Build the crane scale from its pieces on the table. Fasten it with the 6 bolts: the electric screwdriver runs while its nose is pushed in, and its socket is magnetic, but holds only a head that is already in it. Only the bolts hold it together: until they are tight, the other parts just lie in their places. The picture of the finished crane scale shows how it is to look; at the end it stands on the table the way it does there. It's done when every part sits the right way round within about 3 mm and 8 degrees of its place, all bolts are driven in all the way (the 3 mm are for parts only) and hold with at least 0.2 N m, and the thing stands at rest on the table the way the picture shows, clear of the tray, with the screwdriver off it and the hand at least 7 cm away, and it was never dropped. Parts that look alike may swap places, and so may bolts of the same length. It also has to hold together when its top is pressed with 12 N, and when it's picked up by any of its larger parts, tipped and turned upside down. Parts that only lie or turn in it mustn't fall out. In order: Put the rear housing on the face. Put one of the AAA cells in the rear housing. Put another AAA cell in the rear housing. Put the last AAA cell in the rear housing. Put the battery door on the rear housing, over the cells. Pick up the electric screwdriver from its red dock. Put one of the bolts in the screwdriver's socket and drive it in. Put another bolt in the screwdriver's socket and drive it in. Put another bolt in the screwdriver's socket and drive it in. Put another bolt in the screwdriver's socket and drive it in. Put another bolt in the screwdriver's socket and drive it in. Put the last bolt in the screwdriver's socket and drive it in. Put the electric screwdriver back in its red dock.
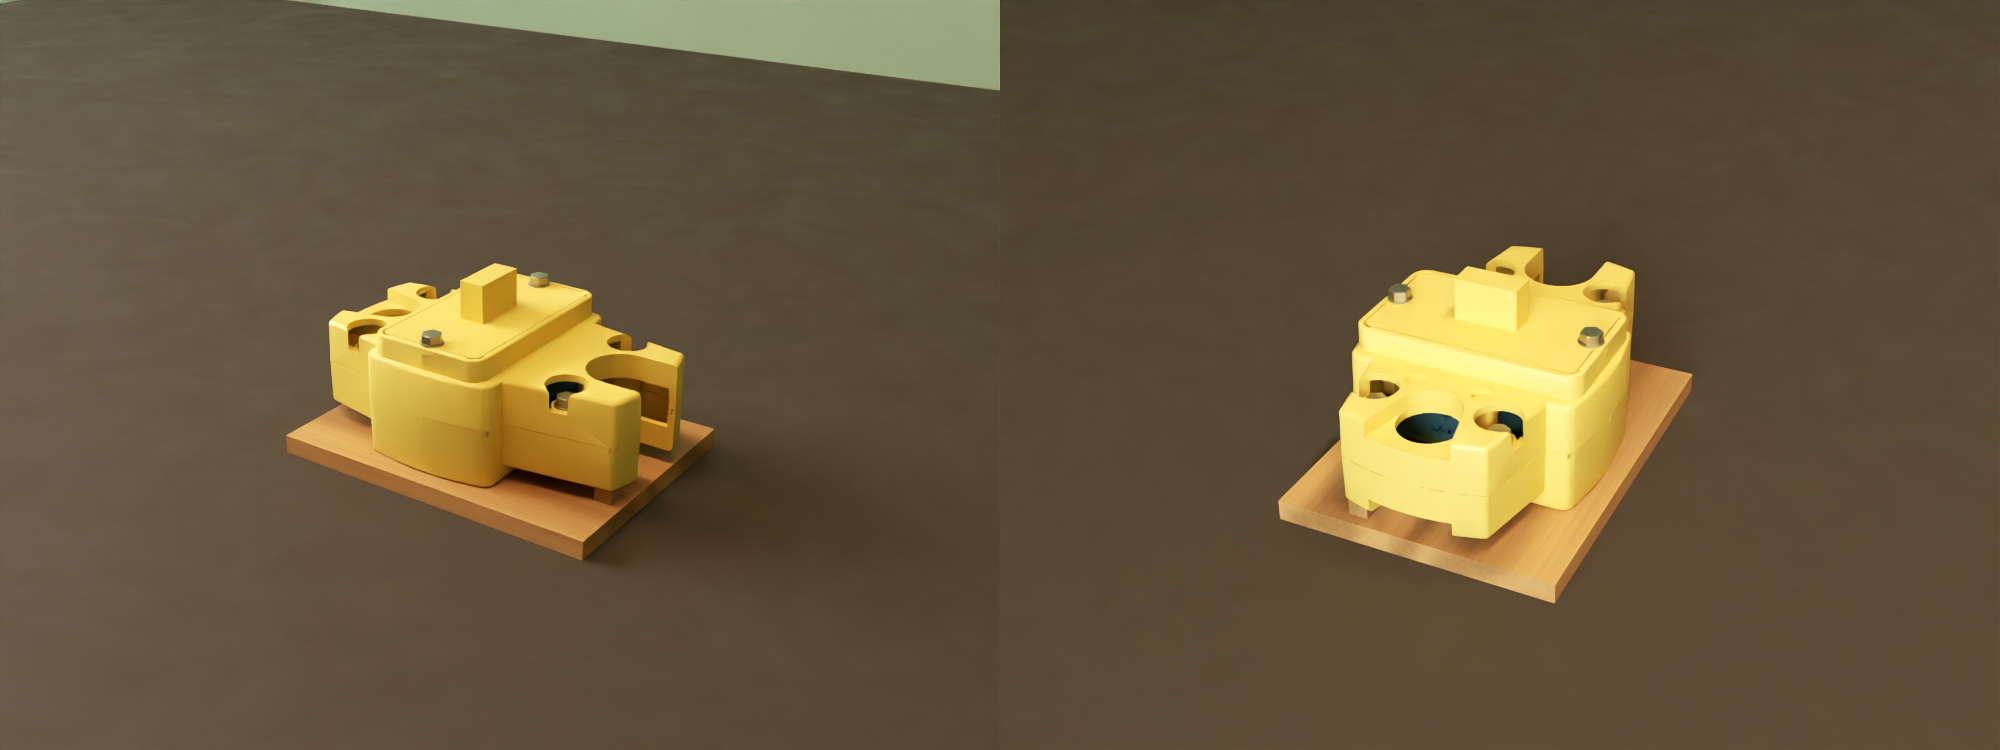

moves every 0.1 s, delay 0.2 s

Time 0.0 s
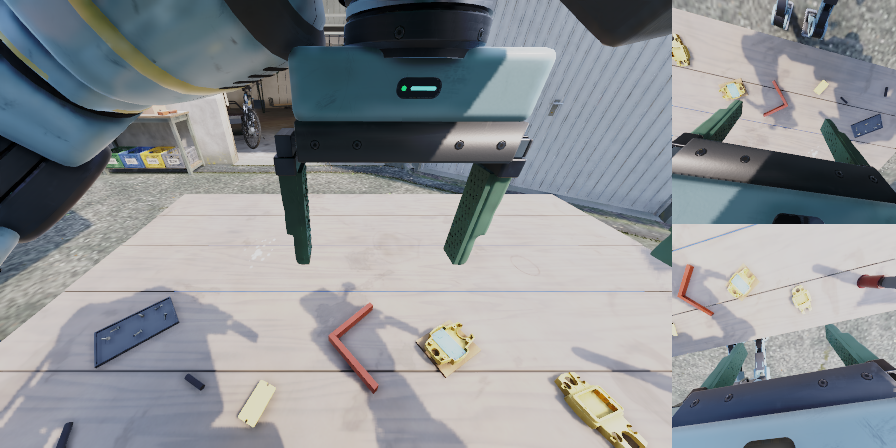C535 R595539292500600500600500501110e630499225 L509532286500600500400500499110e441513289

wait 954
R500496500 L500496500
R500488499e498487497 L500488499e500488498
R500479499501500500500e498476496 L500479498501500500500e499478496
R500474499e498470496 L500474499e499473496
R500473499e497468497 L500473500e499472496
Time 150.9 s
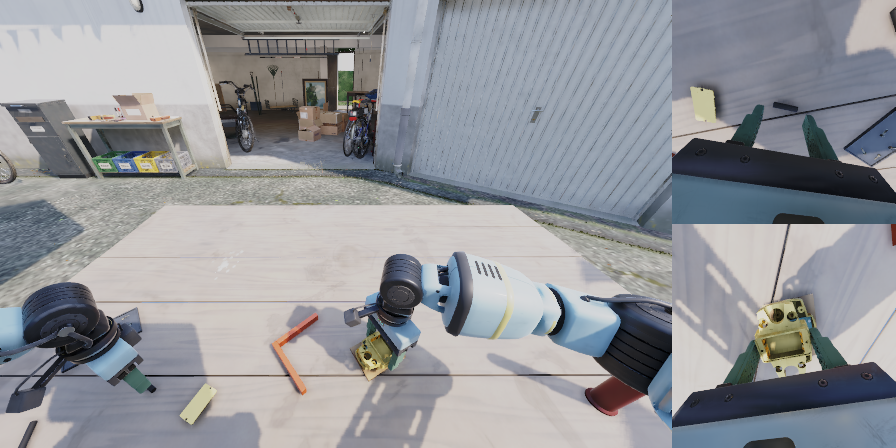C535 R524631319492600495452500588068e598572290 L399630301500600500409500542055e357555239

hold
hold
hold
hold
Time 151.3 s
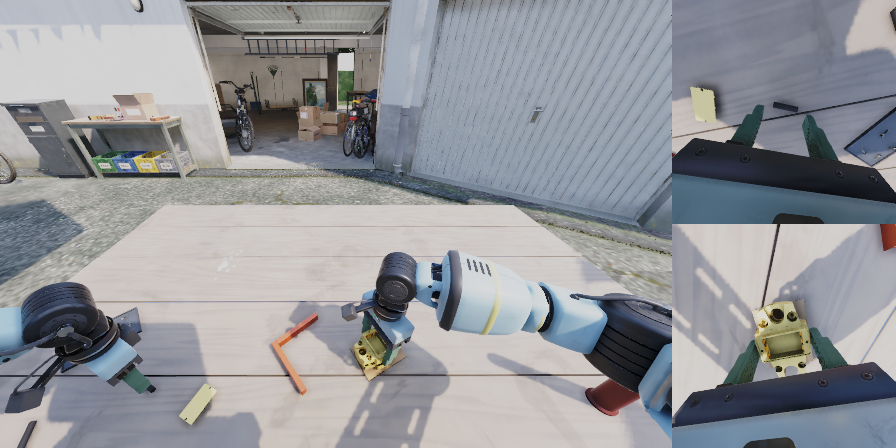C535 R523633320491599495452500588068e597572290 L399630301500600500409500542055e357555239

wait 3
R500501500
R500503499
R500503499
R500503500
hold
R501502501
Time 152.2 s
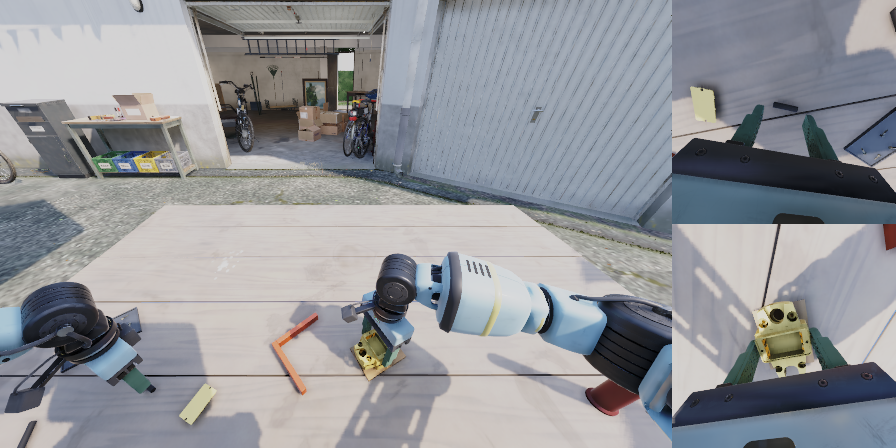C535 R523633320491599495452500588068e597572290 L399630301500600500409500542055e357555239

hold
R501502500
R501503500
R502503500
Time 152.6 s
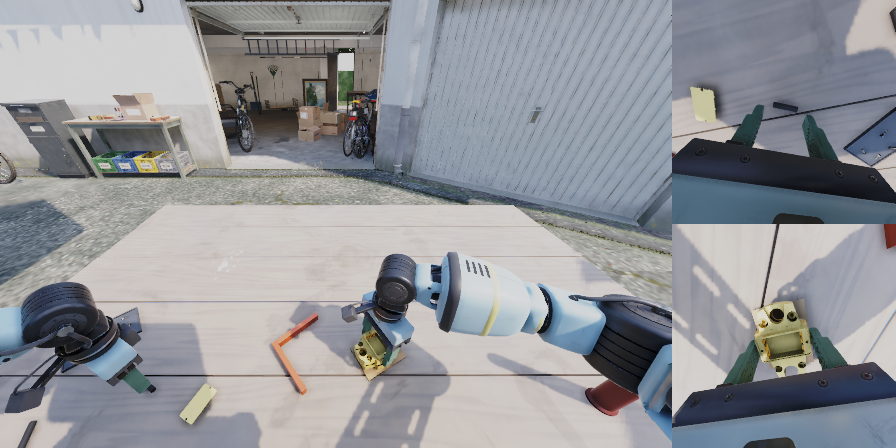C535 R523634320491599495452500588068e597572290 L399630301500600500409500542055e357555239

R502503501
R502503501
R502503501
R502504501
R502504501
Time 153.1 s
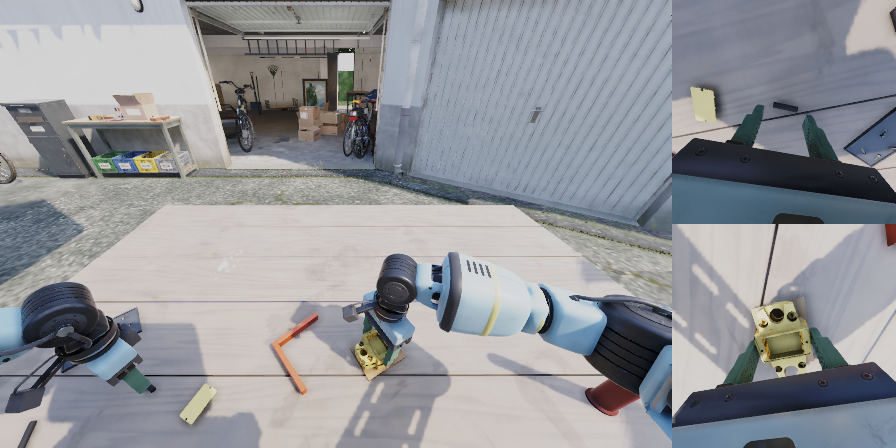C535 R524634320491599495452500588068e598572290 L399630301500600500409500542055e357555239

R502504501
hold
R501504500
R501504500500499500500
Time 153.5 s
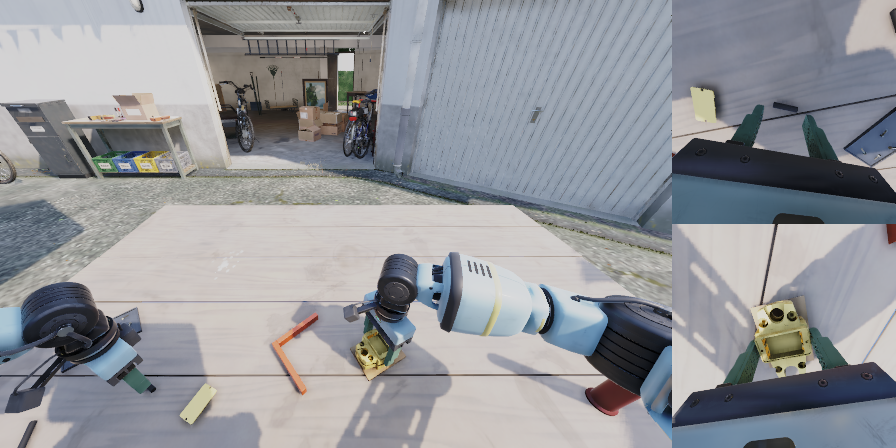C535 R524634321491599495452500588068e598572290 L399630301500600500409500542055e358555240

R501504500
R500504500
R500503501499501501500
R500503500
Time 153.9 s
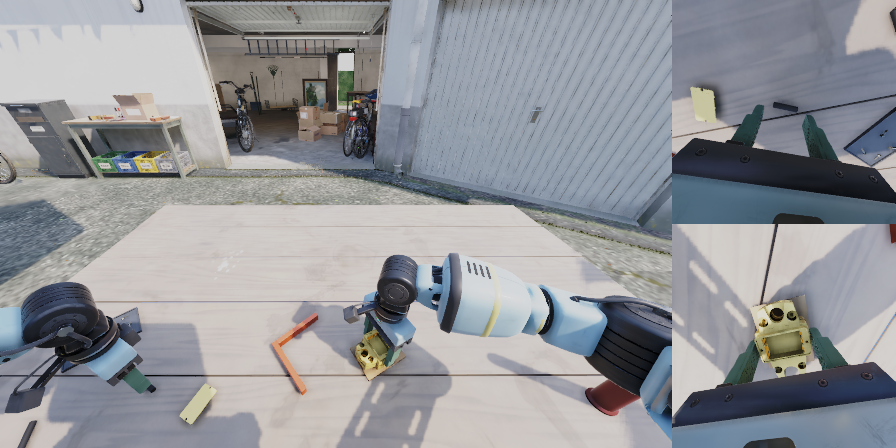C535 R524635321492600495451500587069e598573290 L399630301500600500409500542055e357555239

R501504500500499501500
hold
R501503501499501500500
hold
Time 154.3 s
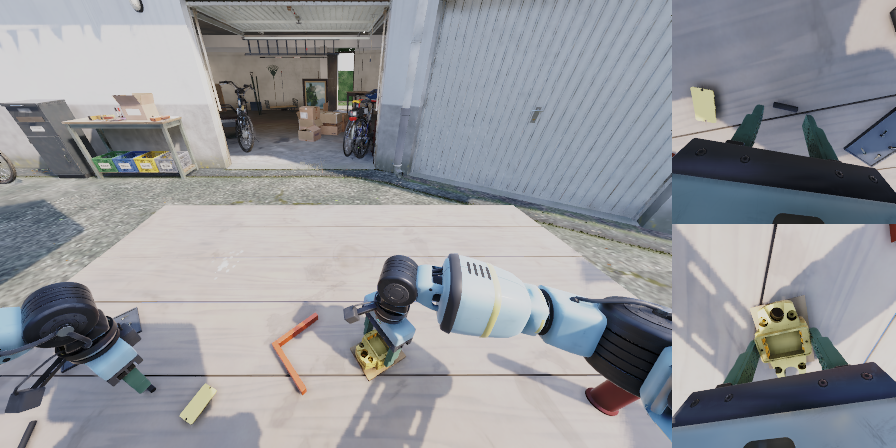C535 R524635321491599495451500587069e598573290 L399630301500600500409500542055e357555239

R500504500499500500514
R501503500500499501510
hold
R500500500
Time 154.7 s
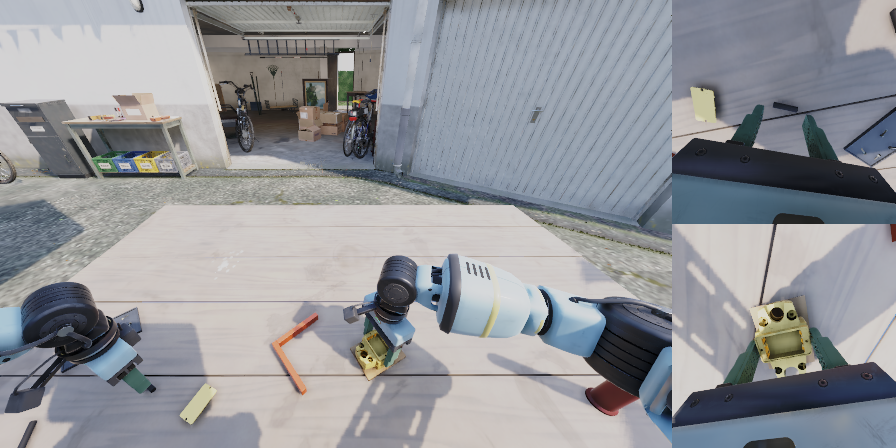C535 R524636321491599495452500588077e598573289 L399630301500600500409500542055e357555239

hold
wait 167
L500501500
L499506501
L499513501
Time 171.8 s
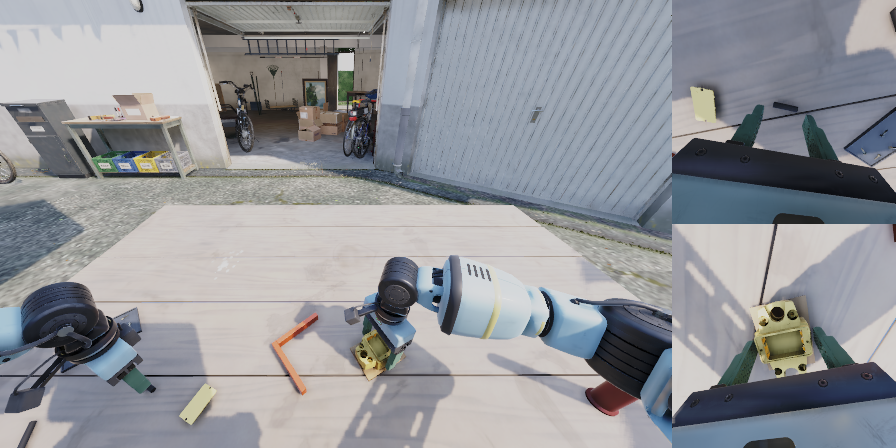C535 R524636320490599495451500587078e598573289 L399630301500600500409500542055e357555239

L499519501
L499521501
L499517500
L500511500e501499503
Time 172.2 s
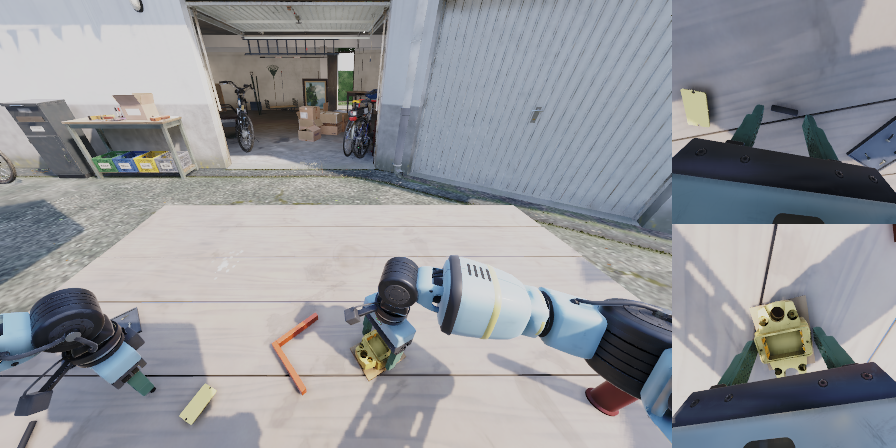C535 R524636320490599495451500587078e598573289 L398636302500600499409500542055e358557241

L500505500
hold
hold
L500500500500500500497
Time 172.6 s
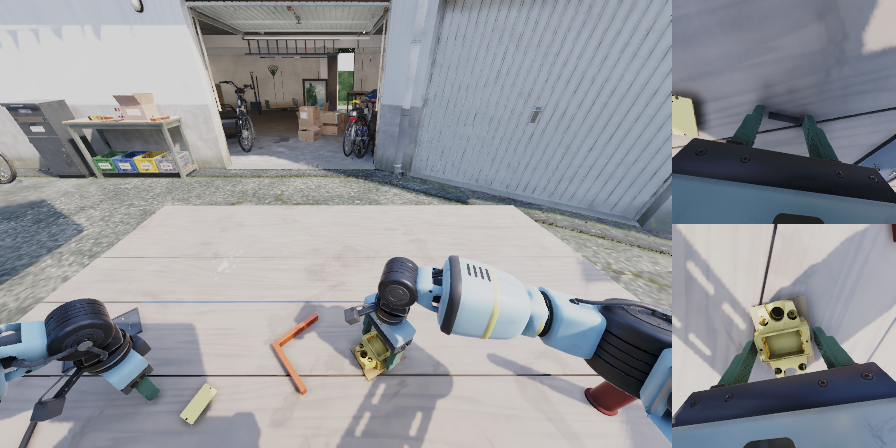C535 R524636321490599495451500587078e598574289 L398641302500600500409500542055e359557242

hold
L500500500500500500497
hold
L500500500500500500497
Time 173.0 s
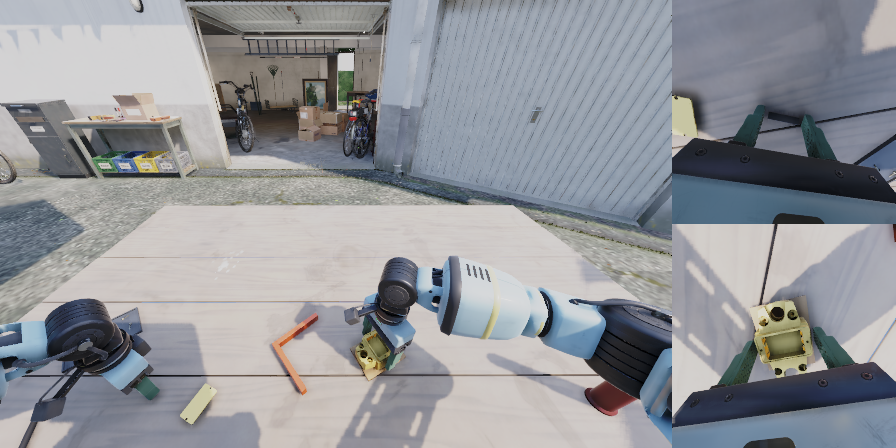C535 R524636321490599495451500587078e598574289 L398641302500600500409500542049e359557242

hold
L500500500500500500497
hold
L500500500500500500497
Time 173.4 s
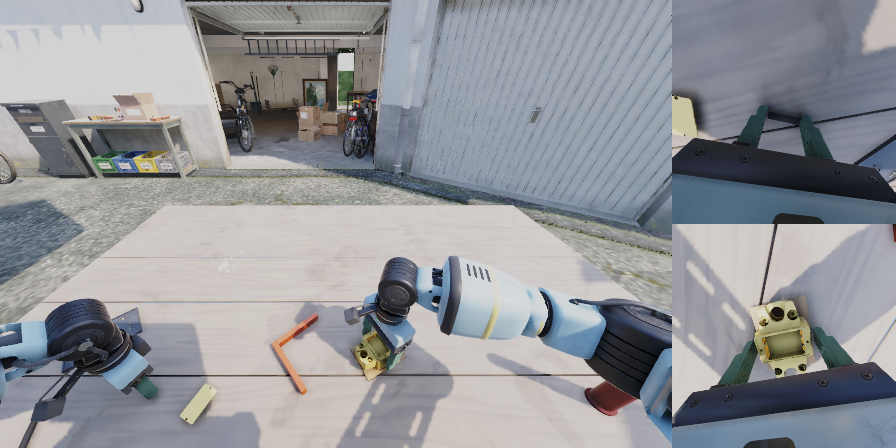C535 R524636321490599495451500587078e598574289 L398641302500600500409500542044e359557242

hold
L500500500500500500497
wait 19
R500499500 L500498500
R500494500 L500493500
R501488500 L501487500500499500500
R502481501 L509480501500494500500
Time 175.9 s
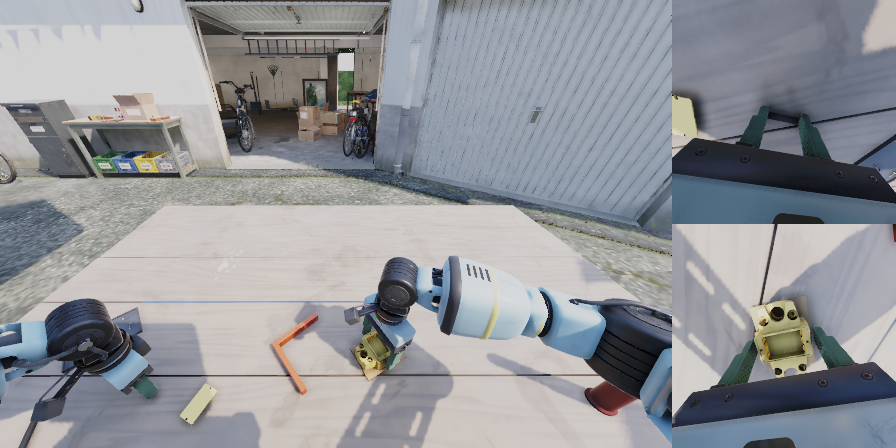C535 R524636321490599495451500587078e598573289 L398640302500600500409500542043e358557242

R504476503500500499503 L519476503500489500500
R512470508 L532476505500482500500
R522467515500501500496 L542479506500476500500
R532470520 L548483507500473500500
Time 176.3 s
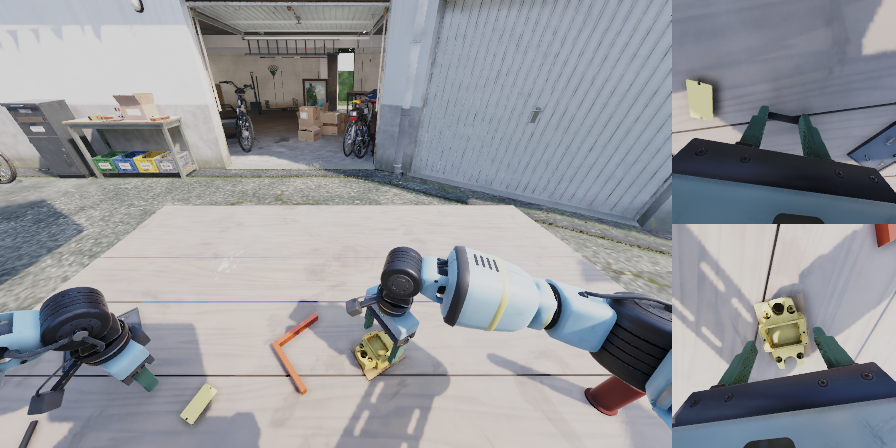C535 R526627322491599495451500587081e600568290 L404631303500600500405500531043e359556245

R538474523500501499493 L551486507500471500500e518500538
R541479525500502499500e517484493 L551490507500470500500
R543483524 L550491508500470500500
R544485523501501499500 L551492508500470499500
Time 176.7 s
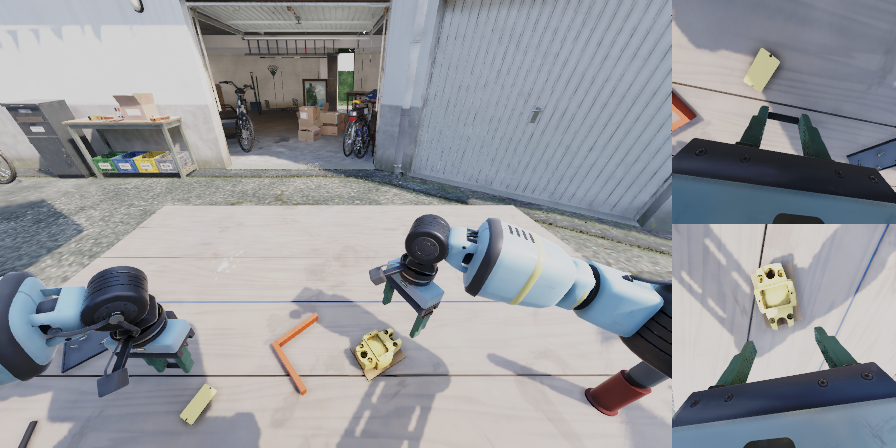C535 R540613330492600495453500588076e608561287 L425623306500600500401500490043e367555260

R546489520500501499500 L552495506499470500500
R547489519501502499500 L552496507500470500500
R548490516501502499496 L552497507500470500500
R550491513e514491490 L552497508500469499500
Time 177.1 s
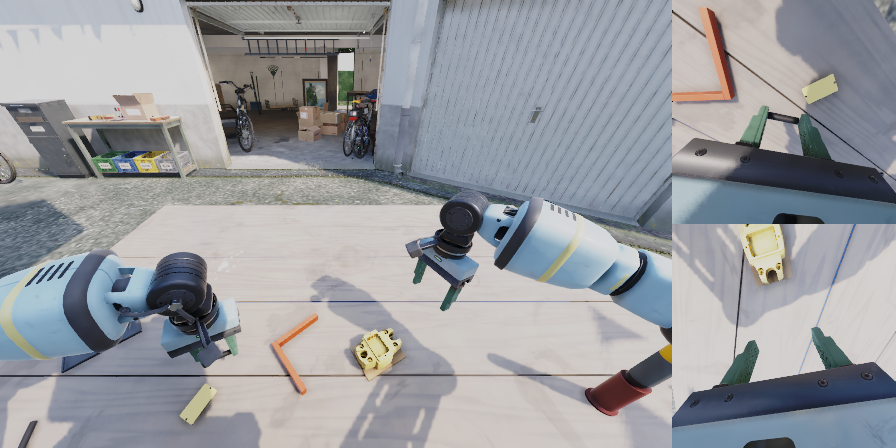C535 R560608340492600496455500589074e614558283 L447621309499600500415499447043e381558277

R550492511500501499500 L551498508500469499500
R551494508501502498500 L551499507501470500500
R552496506501502498497 L552499506501470500500
R552497503501502499507 L552500506500470500500
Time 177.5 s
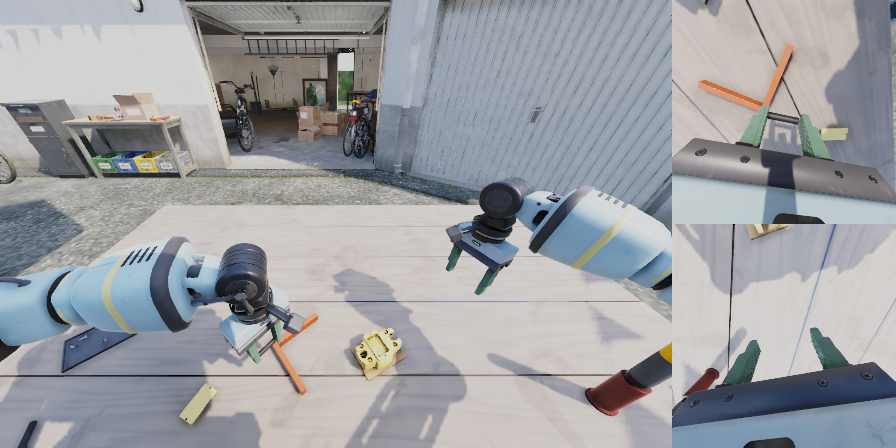C535 R582604346493600496457500590070e620555278 L470620313500600499448499415043e400561290

R552497499 L552501507500470499500e549503516
R553498495500502499500 L552502508500469499500
R552500492500502498497e514495484 L551503508501470500500
R552502489501502498507 L551504507501471500500
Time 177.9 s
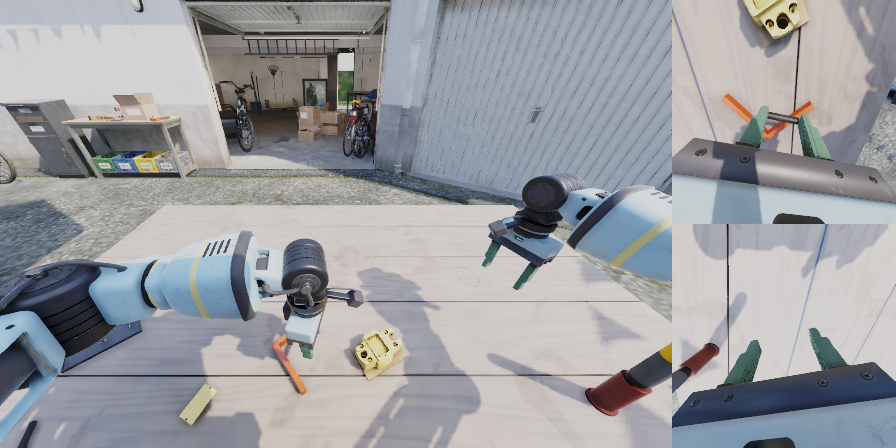C535 R605602346494600497459500591067e626554272 L493620316500600499491499400043e421563297

R550503486 L548505506501472500500
R549503481500502499500 L540506505501476500500
R548504478500502499496 L531508504500482499500
R546506477501502499500 L520509503500489499500
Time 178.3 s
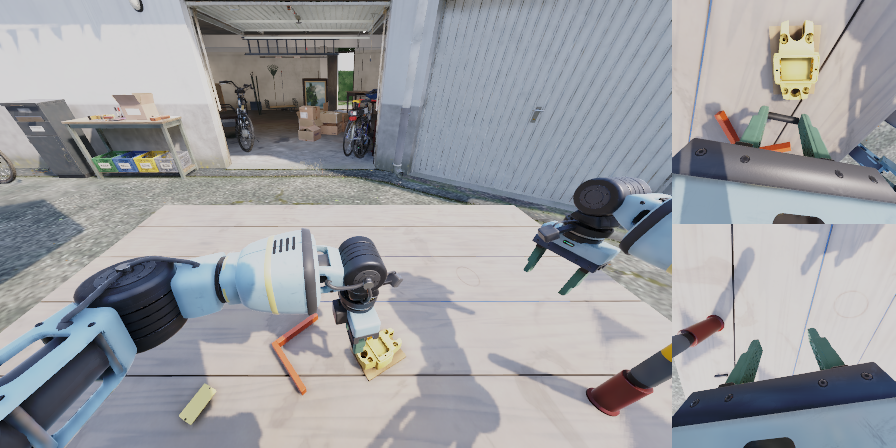C535 R627603341496600498461500592064e632553264 L514621318499600500534500406043e442565298

R543507476 L510508502501494500500
R542509473500501499500e512497476 L504504501
R541510471500502498500
R540511469 L500500500
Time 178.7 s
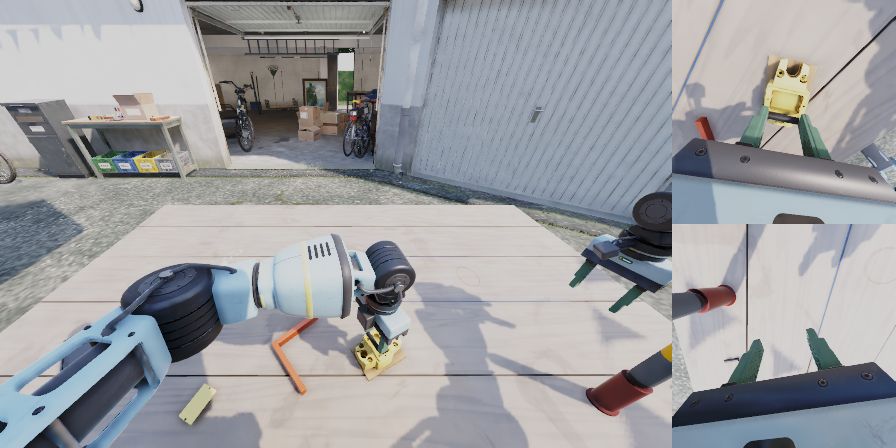C535 R647606331497600499463500593060e638553254 L522625320499600500548500412043e449566297

R537513468500501499496
R536514466
R534517465500501499500
R532521465500502499500
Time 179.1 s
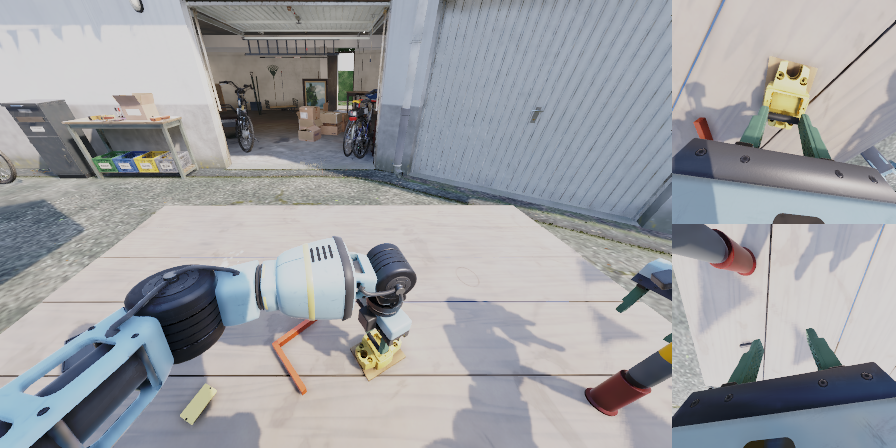C535 R665612317499600499465500594057e643553242 L522626320500600500548500412043e449567297

R529524467
R523527472501501500500
R516528480
R509522489500500499503
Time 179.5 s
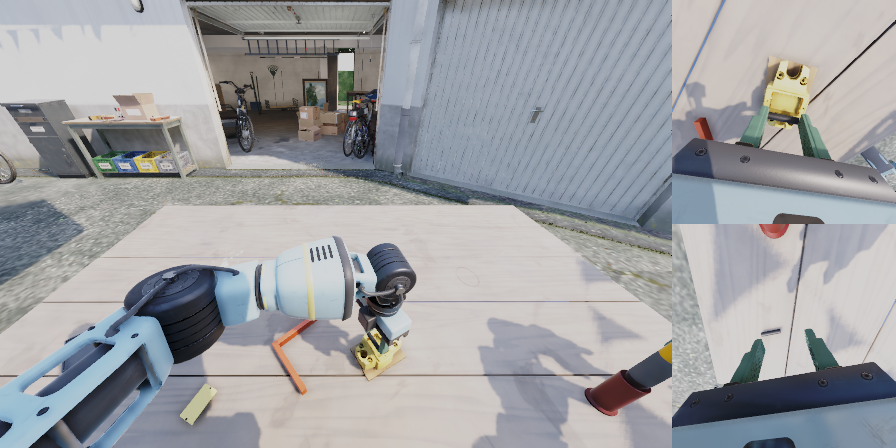C535 R678621302500600500467500594056e645554234 L522625320500600500548500412043e449567297

R504514496
R500507499
R500502500500501500496
R500500500
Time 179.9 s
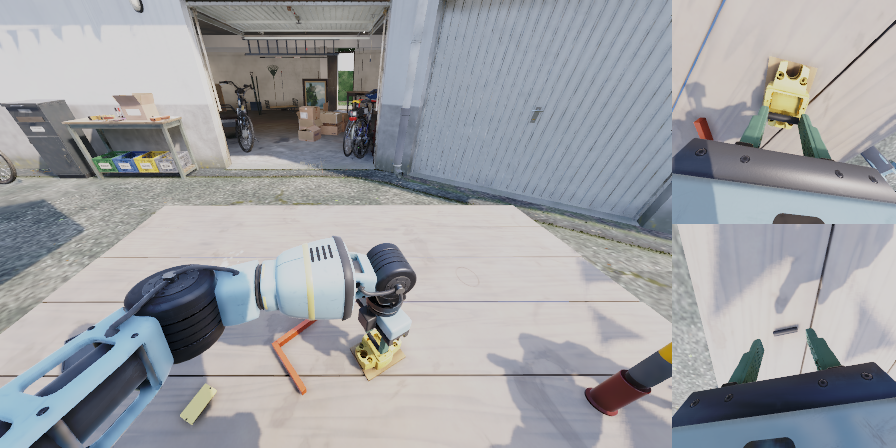C535 R682630298500600500467500595059e645555233 L522625320500600500548500412043e449567297

hold
hold
hold
hold
hold
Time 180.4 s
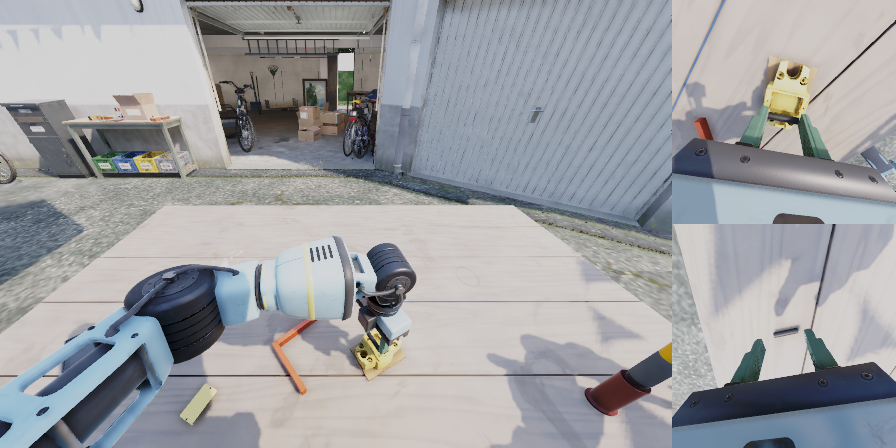C535 R682630298500600500468500595055e645555233 L522625320500600500548500412043e449567297

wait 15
L500503500
L501507500
L502510499
L501510499
L500509500
L500506501
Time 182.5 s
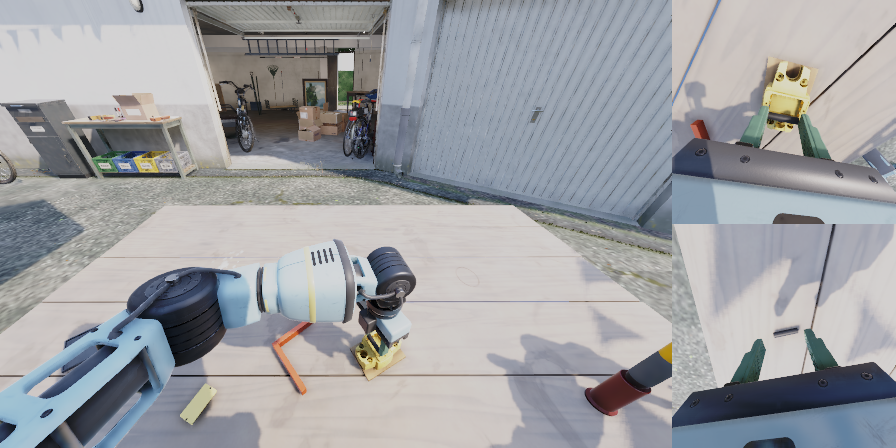C535 R682630298500600500468500595055e645555233 L523629320500600500548500412043e449568297

L501503500
hold
hold
hold
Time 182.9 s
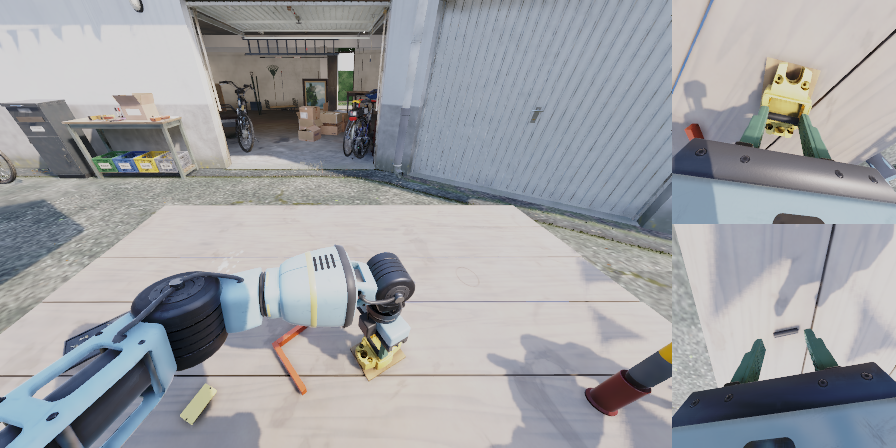C535 R682630298500600500468500595055e645555233 L523631320500600500548500412043e450569297

hold
L500500500500500500507
hold
hold
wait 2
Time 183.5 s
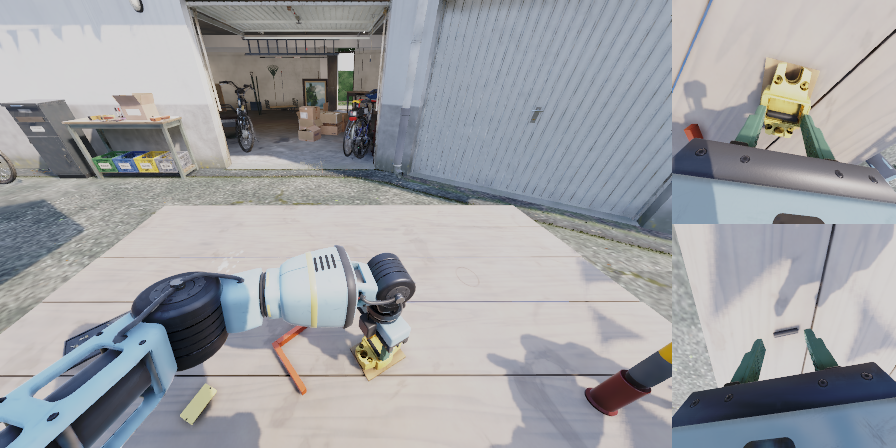C535 R682630298500600500468500595055e645555233 L523631320500600500548500412050e450569297

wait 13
L500499500
L500494500
L498489500
L491486498
L482486496
L469487493
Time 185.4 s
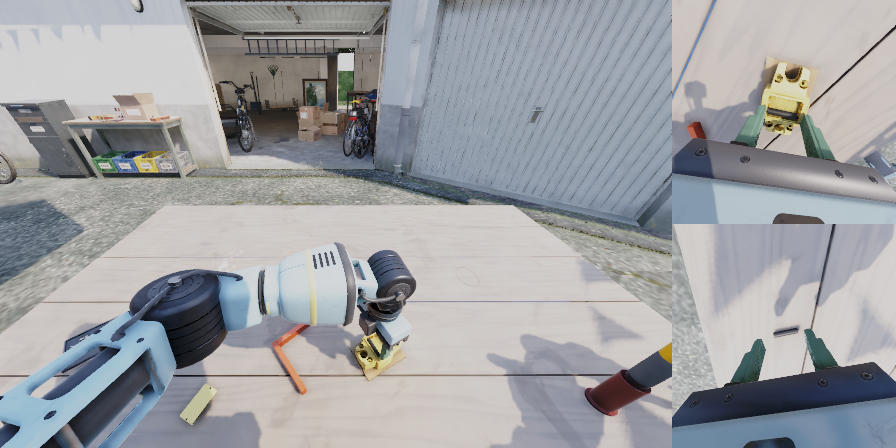C535 R682630298500600500468500595055e645555233 L522628319500600500548500412050e448567297

L458489491499500500504
L452492490
L450494489500499500497
L449496489
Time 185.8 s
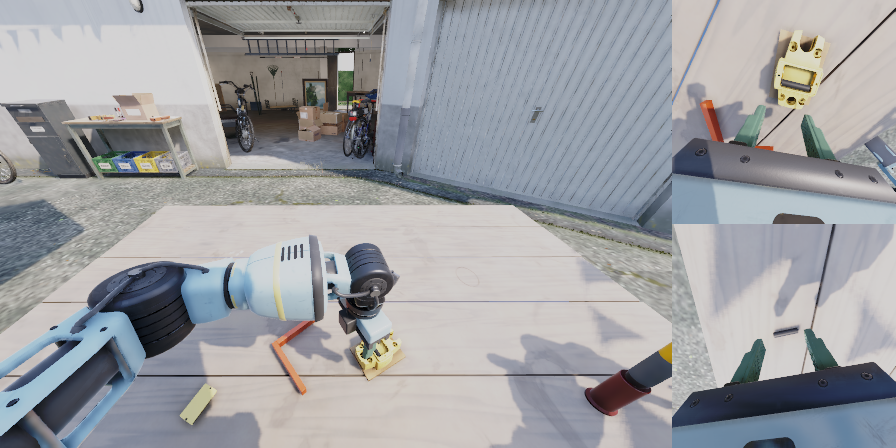C535 R682630298500600500468500595055e645555233 L507622316500600500548500412054e430566298

L449496490
L449497490
L450498489
L449498488
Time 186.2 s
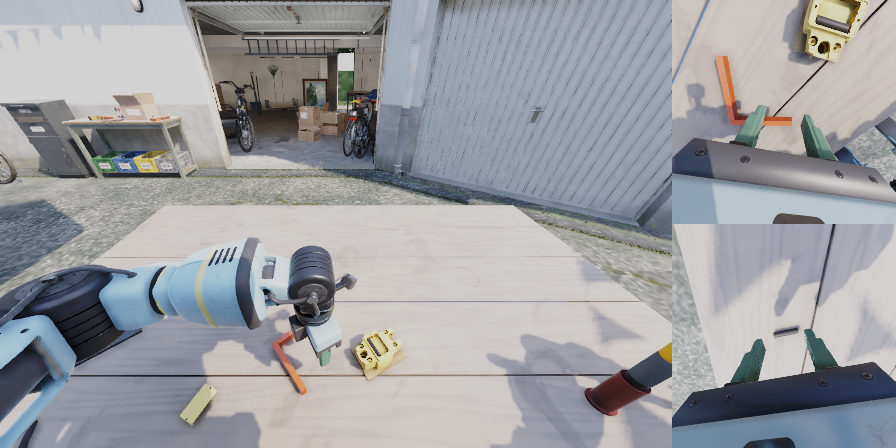C535 R682630298500600500468500595055e645555233 L485620311500600501549501413051e407565293

L449499488499500500504
L449500488
L450500488e458492469
L449499488
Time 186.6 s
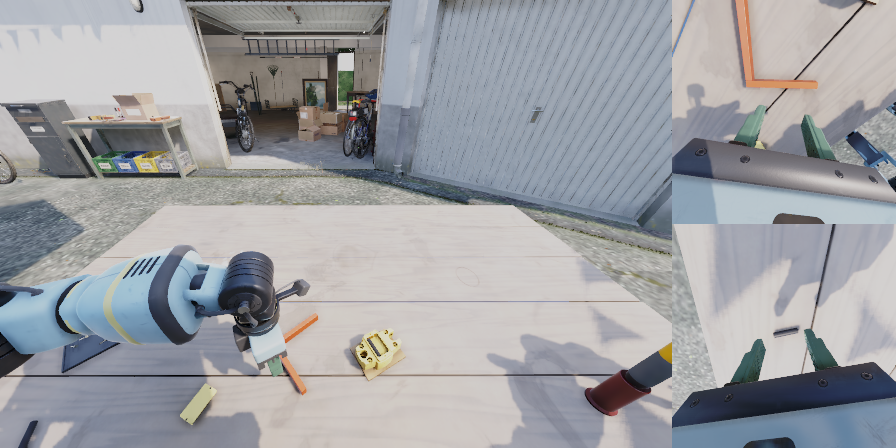C535 R682630298500600500468500595055e645555233 L463620306501600500549500413055e387564281

L449499489
L450500490
L449501490500500501503
L449502489
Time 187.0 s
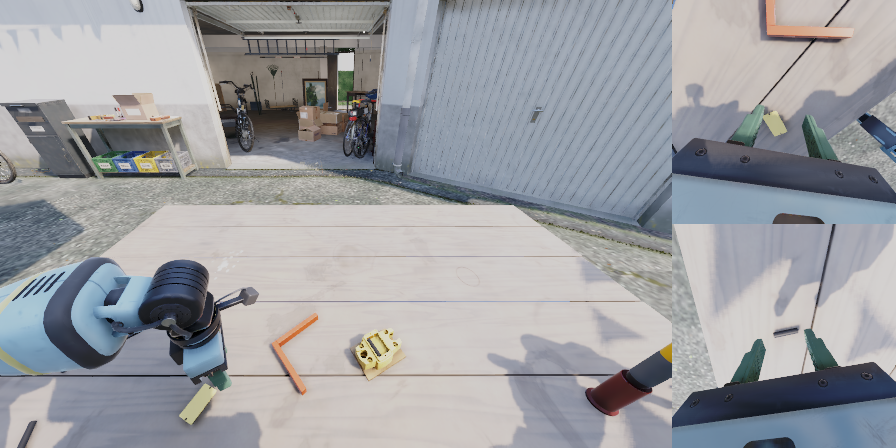C535 R682630298500600500468500595055e645555233 L441619301500600500549500413055e370560264

L449502489500500500496
L450502489
L449501489
L449501488
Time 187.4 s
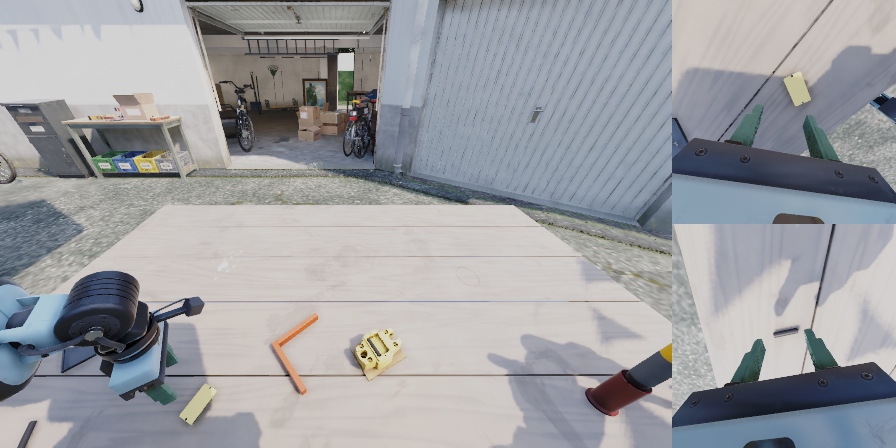C535 R682630298500600500468500595055e645555233 L418620296500600500548500413054e359556244

L450503487
L450504489
L450505490
L449505489
